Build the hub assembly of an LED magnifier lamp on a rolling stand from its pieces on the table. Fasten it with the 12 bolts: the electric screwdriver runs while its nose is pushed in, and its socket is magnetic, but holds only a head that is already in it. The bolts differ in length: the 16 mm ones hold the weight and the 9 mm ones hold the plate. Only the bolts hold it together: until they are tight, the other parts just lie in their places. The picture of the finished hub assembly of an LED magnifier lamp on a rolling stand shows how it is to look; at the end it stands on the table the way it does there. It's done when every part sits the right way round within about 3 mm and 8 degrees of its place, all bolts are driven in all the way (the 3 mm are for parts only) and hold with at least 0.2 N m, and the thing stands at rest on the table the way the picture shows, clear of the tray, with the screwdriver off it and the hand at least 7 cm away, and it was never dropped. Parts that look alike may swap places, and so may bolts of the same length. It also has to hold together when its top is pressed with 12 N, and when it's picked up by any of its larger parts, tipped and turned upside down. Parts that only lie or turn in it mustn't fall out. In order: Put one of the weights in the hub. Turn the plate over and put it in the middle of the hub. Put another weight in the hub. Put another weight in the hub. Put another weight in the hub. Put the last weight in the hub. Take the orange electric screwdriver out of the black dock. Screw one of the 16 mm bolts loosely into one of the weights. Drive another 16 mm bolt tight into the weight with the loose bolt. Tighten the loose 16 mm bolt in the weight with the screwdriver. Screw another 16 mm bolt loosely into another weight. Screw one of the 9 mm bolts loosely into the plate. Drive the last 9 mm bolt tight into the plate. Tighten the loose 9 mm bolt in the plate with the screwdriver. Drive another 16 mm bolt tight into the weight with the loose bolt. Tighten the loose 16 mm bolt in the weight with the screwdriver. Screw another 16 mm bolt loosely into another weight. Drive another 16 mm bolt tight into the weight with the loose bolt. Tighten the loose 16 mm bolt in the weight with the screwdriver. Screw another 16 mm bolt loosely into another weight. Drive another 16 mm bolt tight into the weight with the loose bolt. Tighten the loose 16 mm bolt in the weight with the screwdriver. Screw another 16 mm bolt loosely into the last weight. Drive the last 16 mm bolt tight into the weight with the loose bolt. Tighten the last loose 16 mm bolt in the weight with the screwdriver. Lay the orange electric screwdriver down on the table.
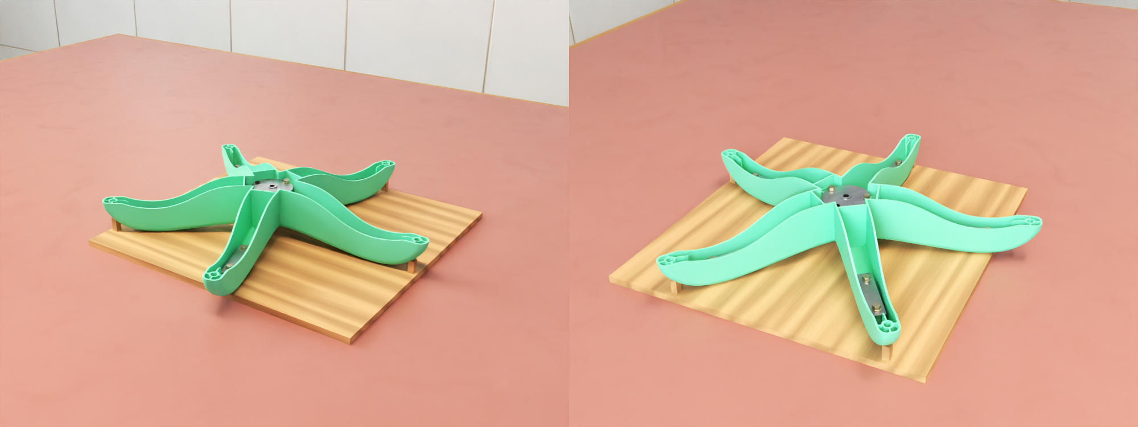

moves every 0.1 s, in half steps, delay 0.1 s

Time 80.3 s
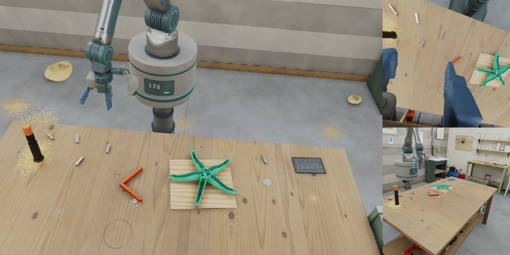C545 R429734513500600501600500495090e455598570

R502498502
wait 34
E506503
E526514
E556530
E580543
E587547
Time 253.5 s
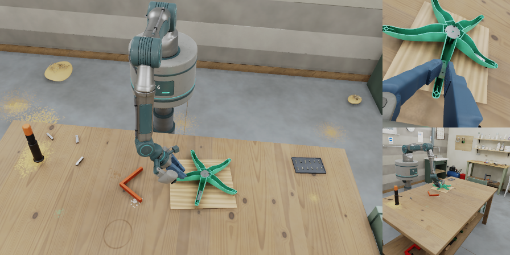C545 R510808487564577502508496400011e470668517

R500498502500500500504
R500494502
R500486502
R498476502500500500510
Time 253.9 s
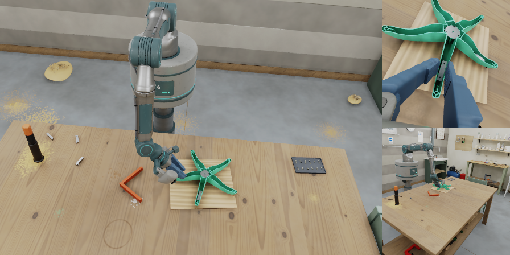C545 R510808487564577502508496400016e470668517

R496470503
R490466503
R486466502
R486474502
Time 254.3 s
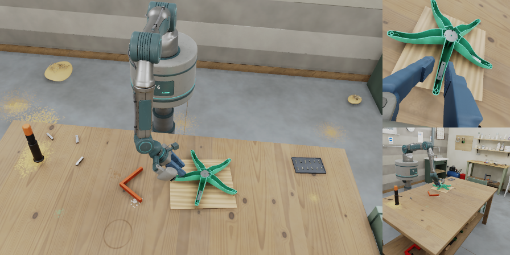C545 R509802487564577502508496400027e470663518

hold
hold
R502498502
hold
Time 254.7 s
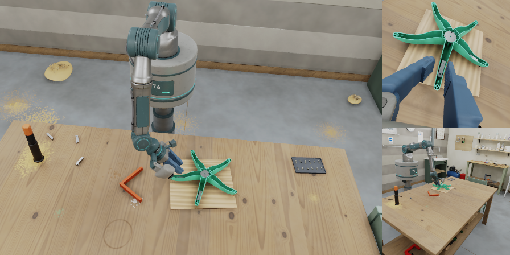C545 R507799487564577502508496400027e468660519

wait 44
R500496502
R493486505502502500500
R487476508502504498500
R472478513502508496500
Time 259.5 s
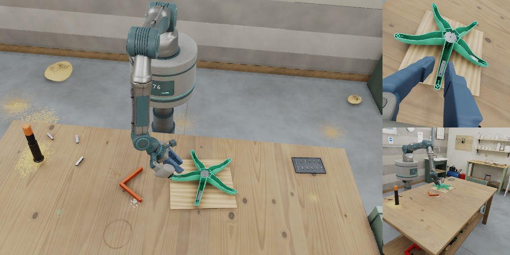C545 R507799487564577502508497400027e468660519

R460488520505510494500
R439498531509516491500
R424504538511520489500
R414506544510524486500
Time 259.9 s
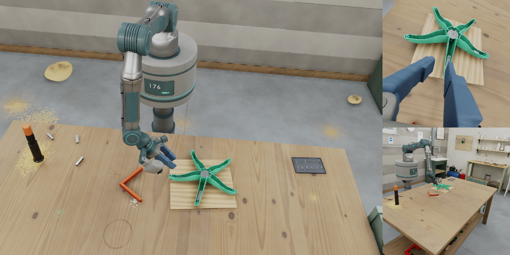C545 R497796492568573499498501400027e460658521

R411504544509528485500
R408502546508530485500
R409500548507530484500
R408502547506530485500
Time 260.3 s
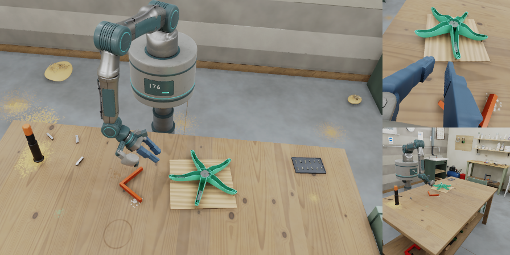C545 R478797501574566489478508403027e440661526

R409504546504532485500
R407502542503532485500
R407502542500532486500
R408502540498534489500
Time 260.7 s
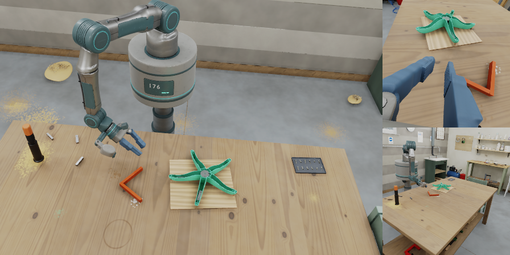C545 R458798510577558473458514410027e418666537

R409502542497534489500
R408502541496534489500
R407504539492534490500
R407506539490532493500
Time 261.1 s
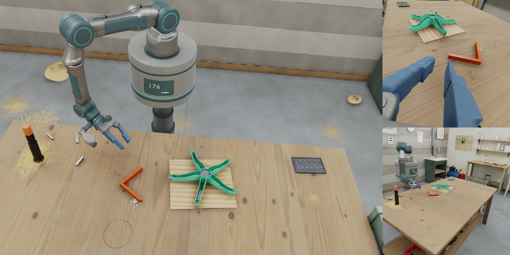C545 R438799518573550453438517423027e400671552

R405504540490532494500
R405504543489532496500
R402504544488530499500
R403506543488528500500
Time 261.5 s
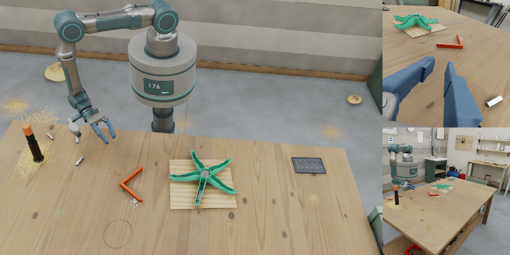C545 R418800527561543434423514438027e387677571

R403504543488528502500
R404504543486526505500
R403502540486526507500
R405502539485524509500
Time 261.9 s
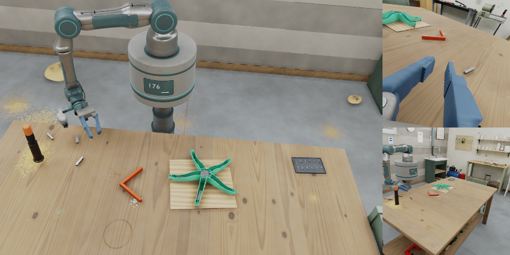C545 R397802535547536419412507452027e379683589

R409502541487520511500
R420504538488516510500
R436506533490514509500
R454512523493512508500
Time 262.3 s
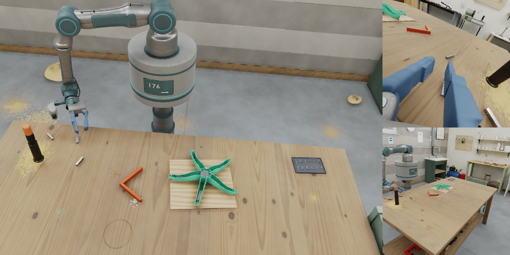C545 R379803543533531411407498464027e376689603

R470518515495508506500
R486522508
R494522505498502501500
R500514503
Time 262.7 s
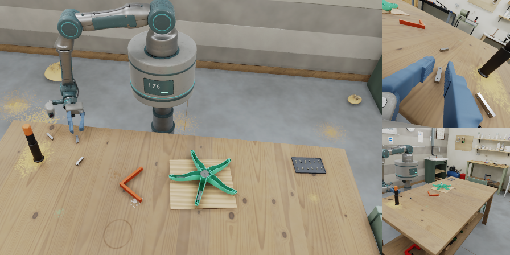C545 R373807546528529409405494469027e376695607

hold
hold
hold
hold
hold
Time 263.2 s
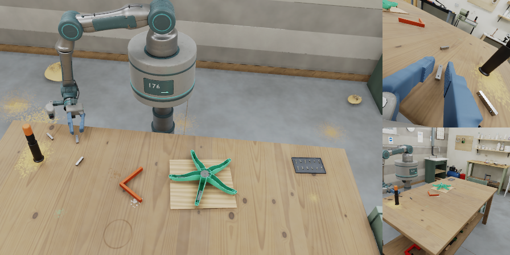C545 R373809546528529408405493469027e376697608

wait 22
R505502497
R507508493
R509512491
R505512494
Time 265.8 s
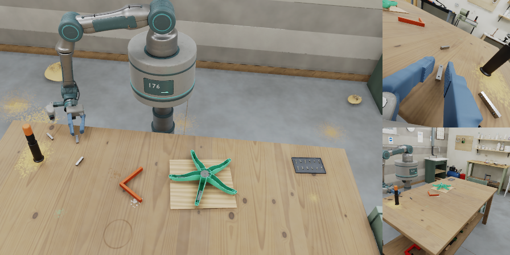C545 R374810545528529408405493469027e377698607

R504514499
R503514500
R501510502
R501506502
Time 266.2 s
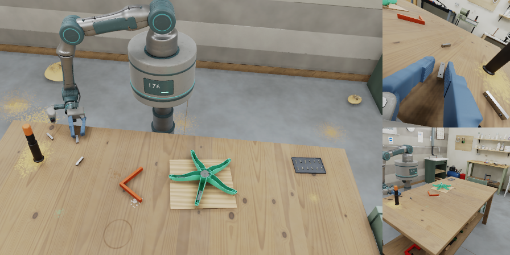C545 R374813544528529408405493469027e377702606

R502504503
R502504503
hold
hold
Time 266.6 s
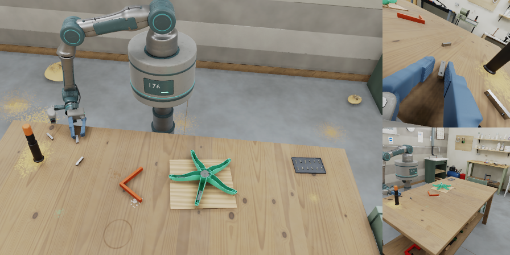C545 R374814544528529408405494469026e377703606

hold
R501500502501500502489
hold
hold
hold
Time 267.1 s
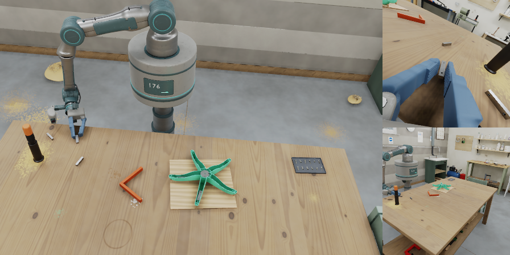C545 R374815544528529409405494469016e377703606

R501498502498500501495
hold
R501498502500500500497
R501498502501500502500
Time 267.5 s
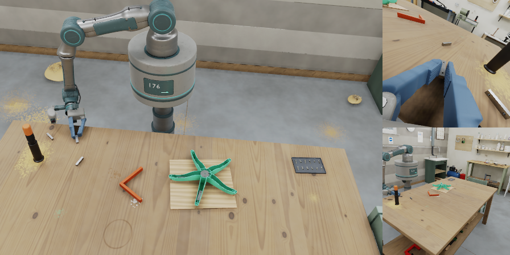C545 R374815544528529408405494469011e378704606

R501498502501500502494
R501498502500500500495
R501498502500500500495
hold
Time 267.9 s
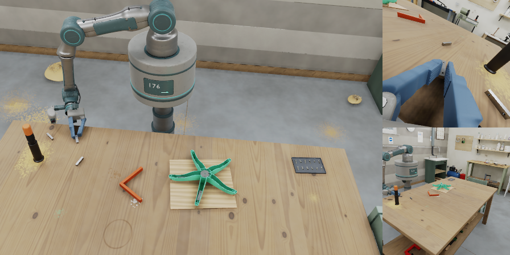C545 R374815544528529409405494469011e377703606

R501496502
R501494502
R501490502
R503486500
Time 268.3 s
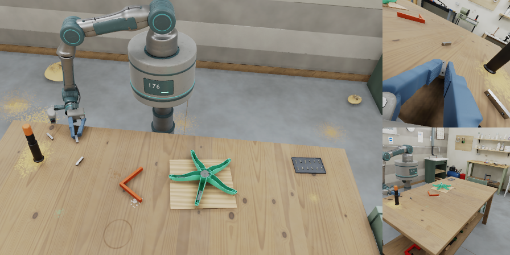C545 R374815544528529409405494469011e377703606

R503482500
R501480502
R501482502
hold
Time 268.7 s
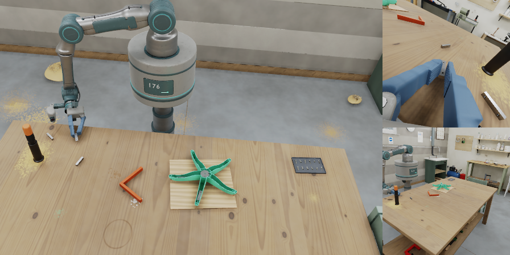C545 R374812544528530409405494469011e377700606

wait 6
R501496502
hold
R504492499
R512482499500498500500
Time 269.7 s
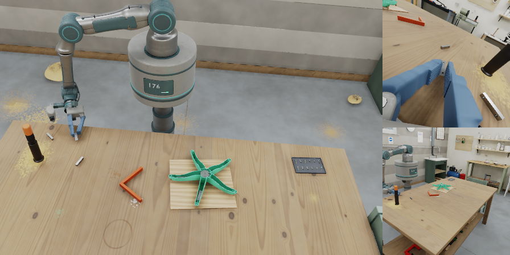C545 R374811544528529409405493469011e377699606

R520476497502496496500
R532478496504494495500
R552484489506490492500
R573490484508486488500
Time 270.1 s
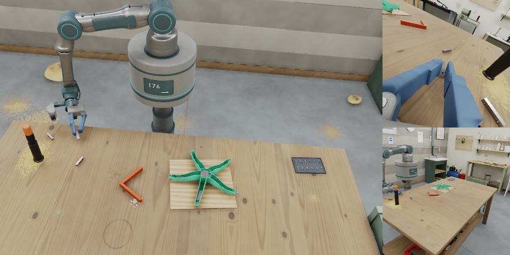C545 R378807543530530410406496467011e376695605

R588492481510482488500
R600490481511478487500
R602486479512474488500
R602488478512472488500
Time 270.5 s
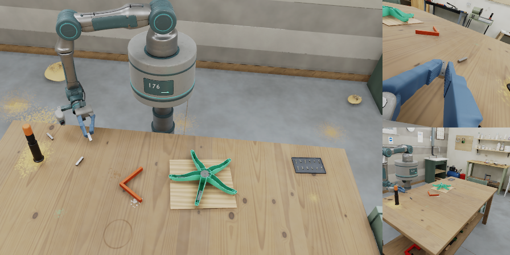C545 R395806539543533416410506456011e378690596

R603488479513472491500
R604490479511470495500
R604490478512468497500
R602492475512466497500
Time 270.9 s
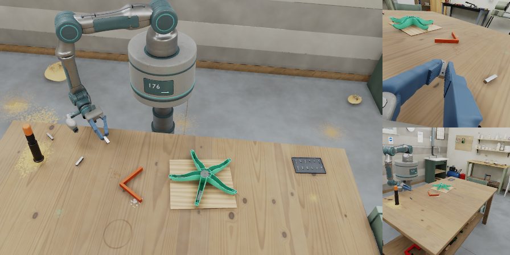C545 R416804535561537430421516441011e382685582

R601490475510466500500
R602490476508464500500
R602488479508464503500
R597490482507462505500
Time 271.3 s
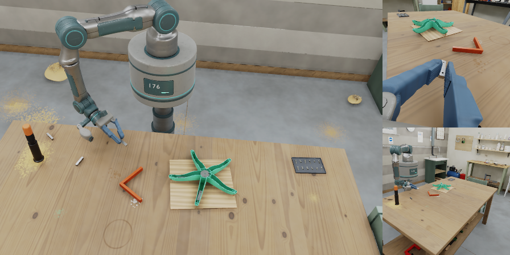C545 R437803529576541450438522425011e391681564

R595492483505462507500
R592490486502462507500
R590490486501464507500
R587490485502464510500
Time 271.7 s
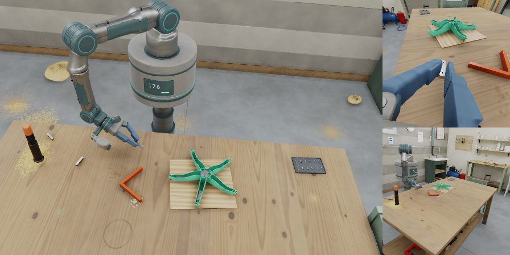C545 R456801525584547474460523411011e405676546

R586490485501464510500
R587486485500464510500
R586488486496464510500
R585488486493464511500
